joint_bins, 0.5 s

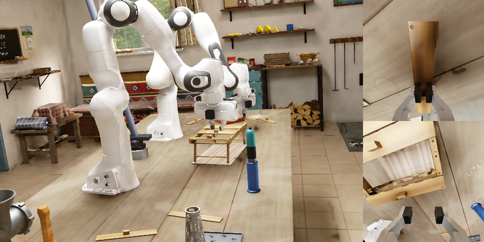R joints 8 -4 26 152 4 32 -34, 416 -128 167, 0 1 -100, 90 -44 0, 36. L joints 15 9 -26 154 11 18 -50, 458 450 88, 0 1 -100, 50 87 0, 7. Camera 720 -1784 579, -26 94 -22, 97 24 -9

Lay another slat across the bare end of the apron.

103 114 100 144 133 127 132 114 133 124 146 99 107 159 72 0
